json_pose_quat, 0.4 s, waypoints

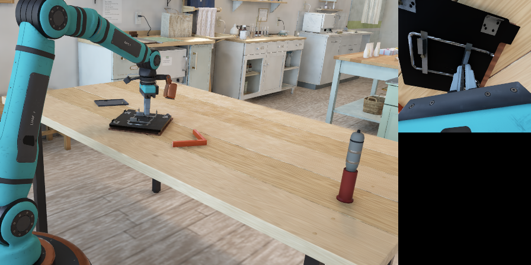R 742 161 807, 0 0 -100, 49 87 0, 6. Base. Camera -366 -1097 1297, 72 62 -32, 67 -74 7
{"arm": {"position": [0.742, 0.161, 0.807], "rotation": [0.000, -0.253, -0.967, 0.000], "gripper": 0.006}, "base": [0.000, 0.000, 0.000]}

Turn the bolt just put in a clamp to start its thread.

{"arm": {"position": [0.737, 0.158, 0.805], "rotation": [0.001, -0.565, -0.825, 0.001], "gripper": 0.004}}
